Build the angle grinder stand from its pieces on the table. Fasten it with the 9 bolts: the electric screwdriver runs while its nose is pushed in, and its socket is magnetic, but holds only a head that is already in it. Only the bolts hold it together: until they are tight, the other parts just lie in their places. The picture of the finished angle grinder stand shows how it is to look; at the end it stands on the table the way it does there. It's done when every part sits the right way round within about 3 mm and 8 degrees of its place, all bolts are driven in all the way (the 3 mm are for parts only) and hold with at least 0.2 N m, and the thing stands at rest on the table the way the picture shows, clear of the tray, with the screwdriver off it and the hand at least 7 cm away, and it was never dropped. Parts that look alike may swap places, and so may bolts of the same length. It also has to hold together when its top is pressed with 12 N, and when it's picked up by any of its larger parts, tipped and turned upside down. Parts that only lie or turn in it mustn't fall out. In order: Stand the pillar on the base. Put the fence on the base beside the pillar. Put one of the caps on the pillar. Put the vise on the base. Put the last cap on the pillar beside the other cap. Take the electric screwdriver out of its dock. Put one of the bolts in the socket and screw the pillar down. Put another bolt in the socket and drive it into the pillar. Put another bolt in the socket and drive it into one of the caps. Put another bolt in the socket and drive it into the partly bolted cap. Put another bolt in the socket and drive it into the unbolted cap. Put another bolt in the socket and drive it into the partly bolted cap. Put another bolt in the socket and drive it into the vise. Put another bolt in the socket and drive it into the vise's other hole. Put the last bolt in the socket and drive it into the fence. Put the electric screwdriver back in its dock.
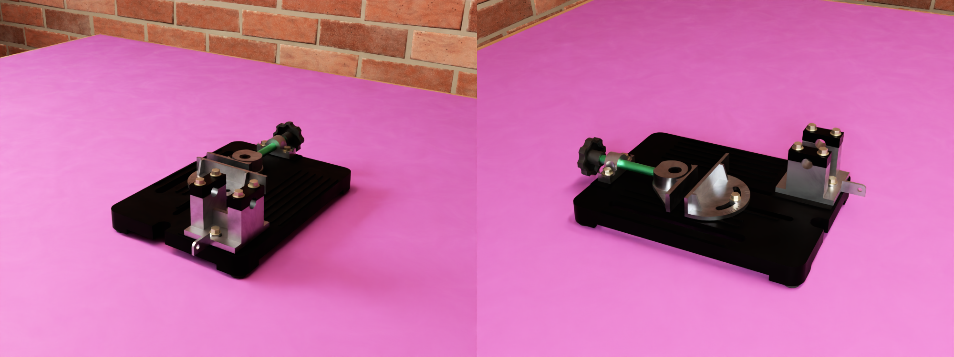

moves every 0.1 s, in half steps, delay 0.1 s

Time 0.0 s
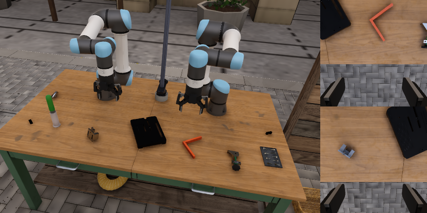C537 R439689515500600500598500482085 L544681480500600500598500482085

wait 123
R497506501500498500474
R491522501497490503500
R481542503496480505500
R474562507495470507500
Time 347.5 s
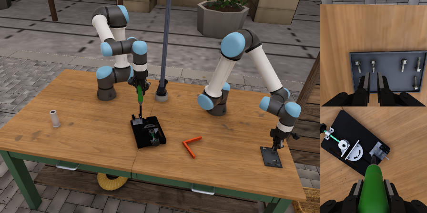C537 R479700551500600500419500558033 L677754495499600500483500401011

hold
hold
hold
hold
hold
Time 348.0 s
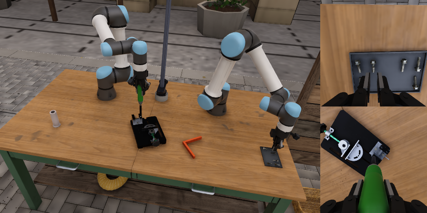C537 R479700551500600500419500558033 L677754495499600500483500401011

hold
hold
hold
hold
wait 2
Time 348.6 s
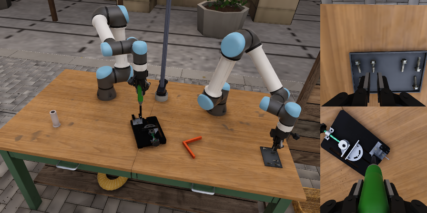C537 R479700551500600500419500558033 L677754495499600500483500401011

hold
hold
hold
R500502500
R500506500
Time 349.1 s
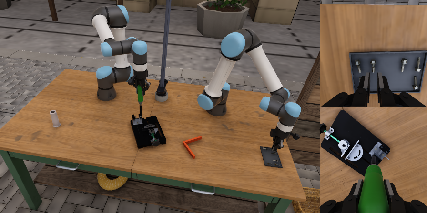C537 R479700551500600500419500558033 L677754495499600500483500401011

R500508500
R500508500
hold
hold
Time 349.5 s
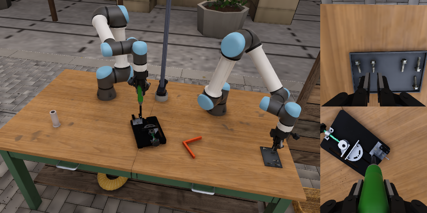C537 R479701551500600500419500558033 L677754495499600500483500401011

hold
hold
hold
R500506500
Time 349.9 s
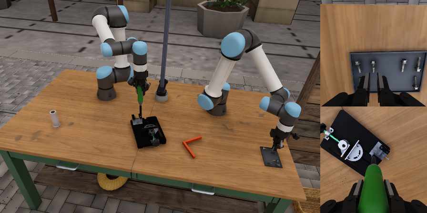C537 R479701551500600500419500558033 L677754495499600500483500401011

R500508500 L500502500
L500508500
L502514501
L502522501
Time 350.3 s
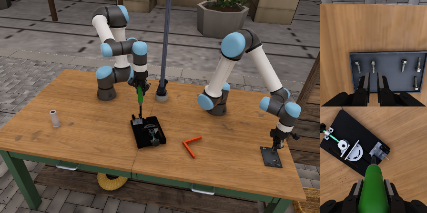C537 R479701551500600500419500558033 L677756495499600500483500401011

R500508500 L499526502
L497524501
L500518500
L500514500
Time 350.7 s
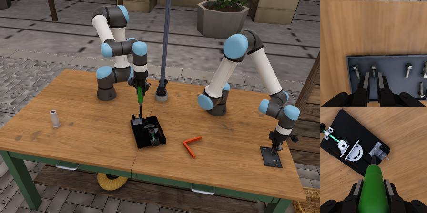C537 R479702551500600500419500558033 L677760495499600500483500401011

L500508500
R500508500 L500504500
L500504500
hold
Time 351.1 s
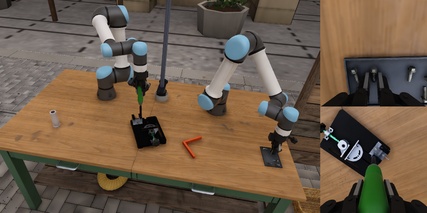C537 R479702551500600500419500558033 L677762495499600500483500401011

hold
R500508500 L500500500500500500494
L500500500500500500494
L500500500500500500494
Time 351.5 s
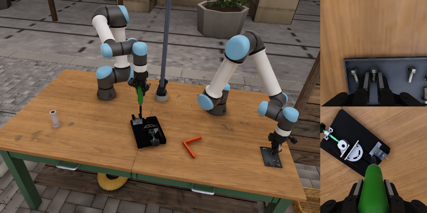C537 R479702551500600500419500558033 L677762495499600500483500401011

hold
R500508500
hold
hold
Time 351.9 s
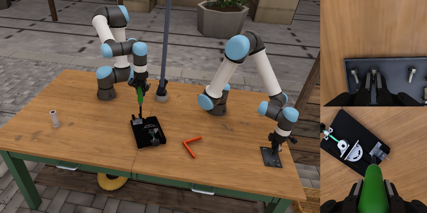C537 R479702551500600500419500558033 L677762495499600500483500401004

hold
R500508500
hold
hold
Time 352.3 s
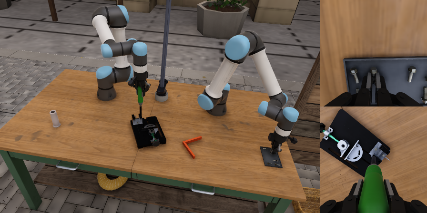C537 R479703551500600500419500558033 L677762495499600500483500401004

hold
R500508500
hold
hold
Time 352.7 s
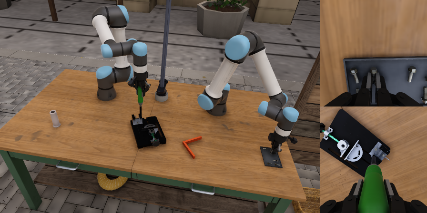C537 R479703551500600500419500558033 L677762495499600500483500401004

hold
R500508500
hold
hold
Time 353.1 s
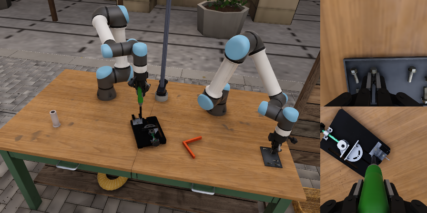C537 R479703551500600500419500558033 L677762495499600500483500401004

hold
R500508500
hold
hold
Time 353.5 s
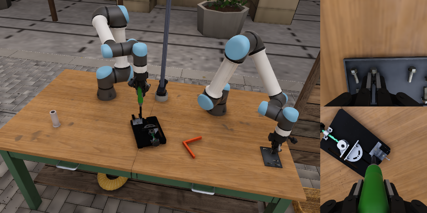C537 R479703551500600500419500558033 L677762495499600500483500401004

R500508500
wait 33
L500496500
L500486500
L500474500
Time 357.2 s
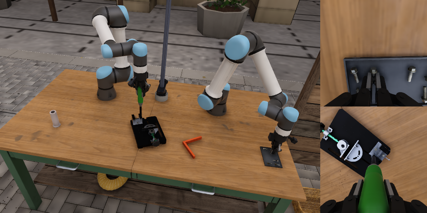C537 R479703551500600500419500558033 L677761495499600500483500401004

L500468500
L500470500
L499476502
L499484502
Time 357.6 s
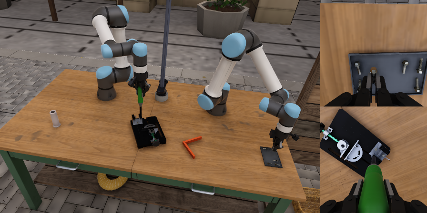C537 R479703551500600500419500558033 L677755495499600500483500401004

hold
hold
L500500500
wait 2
R500508500
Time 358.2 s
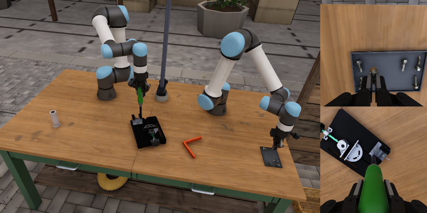C537 R479703551500600500419500558033 L677754495499600500483500401004

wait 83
L497500501500498500500
R500500500 L485498500503486503500
R500488500 L470496501506472507500
R504472500497500497500 L450492501509454510500
R515456495 L432492503514440512500
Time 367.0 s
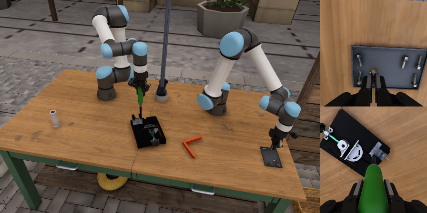C537 R479702551500600500419500558033 L672753496496600503498503400004

R543450485494500493500 L421490505520432515500
R568460476494500489500 L417490508524428514500
R589472467491500486500 L414490504527426513500
R598484464491500486500 L413492502530426512500
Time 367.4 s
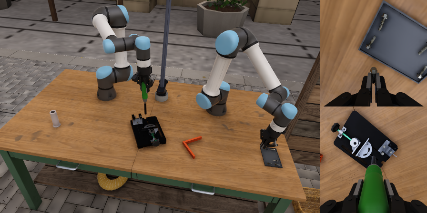C537 R490692547506600495419507558033 L655751497483598512547519414004

R606490463491500486500 L412490504535426510500
R607494463489500485500 L415490507537428509500
R606496463490500483500 L416492505540430507500
R604498462490500483500 L416492505541432506500
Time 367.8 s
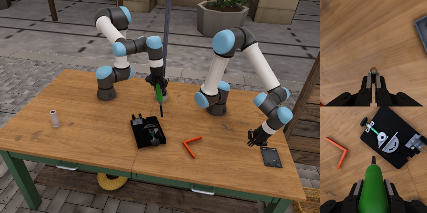C537 R510691540514598489420518558033 L638749498470593522579537451004

R604498462490500483500 L415490507544434503500
R606500463487500484500 L413488506548434500500
R606502463487498484500 L413490506552436499500
R606504461490498483500 L413490506553438497500
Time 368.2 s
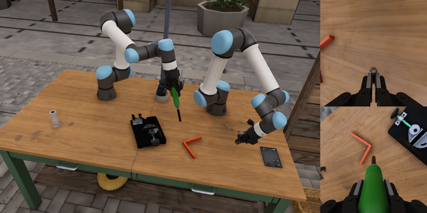C537 R535691531526595481423532555033 L618747499454582533589543516004

R604508460490500483500 L415490502554440494500
R599512462489500485500 L418490501554446494500
R587520466489500485500 L429494504550454494500
R571524473491500486500 L443494503541462495500
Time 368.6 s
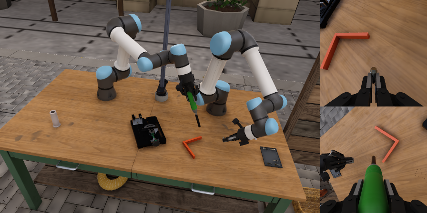C537 R555692523534591475426542553033 L602745500444572541576524561004

R548528478493500491500 L459496501530474495500
R530528484496500494500 L474498500519482497500
R517524490 L481498499513488499500
R509516493 L485498500512492498500
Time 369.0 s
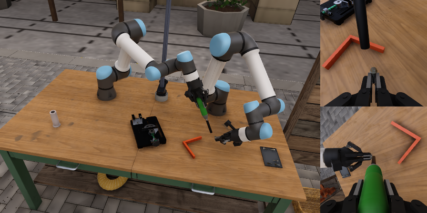C537 R566699518540587471429549550033 L592744501438564545561504579004

hold
L498500499502498501500
L500498500
L500498500
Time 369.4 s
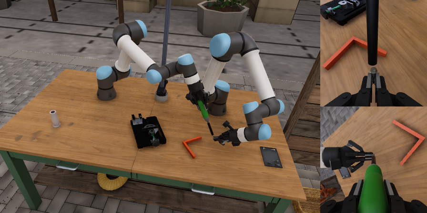C537 R568701517540587471430550550033 L590744501437562546558499581004

hold
hold
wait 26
L497496501
L495490502
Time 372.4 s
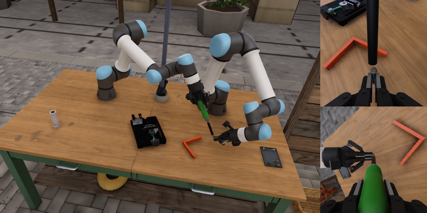C537 R568701517540587471429550550033 L590743501437562546558499581004

L493488501
L495490502
L497490503
L494490504
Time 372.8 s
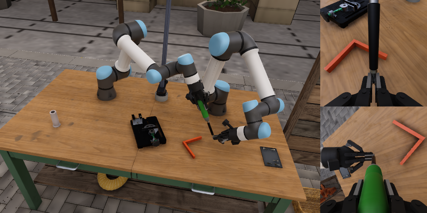C537 R568700517541587471429550550033 L589741501437563546558499581004

L494490504
L494490504
R501506498495492502500
R501510498491482505500
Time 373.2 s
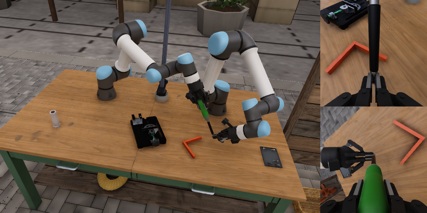C537 R567700517541587471428550548033 L588740502437563545558500581004

R502506501489478506500
R502506501488478508500
R502504501491484505500
hold
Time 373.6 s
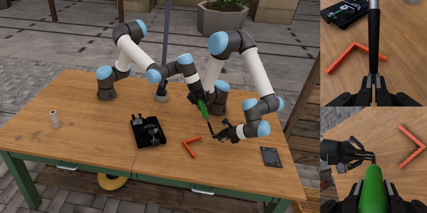C537 R567700517541586470420549533033 L588740502437563546558499581004

hold
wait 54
L497496501499500502511
L497498501
hold
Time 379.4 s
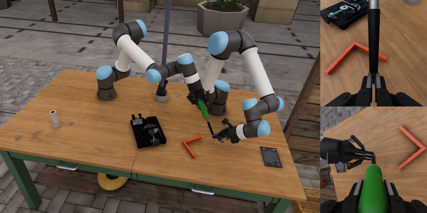C537 R568700518541586471419549533033 L588739502437563545558500581018

hold
hold
hold
hold
R497494501 L503498497
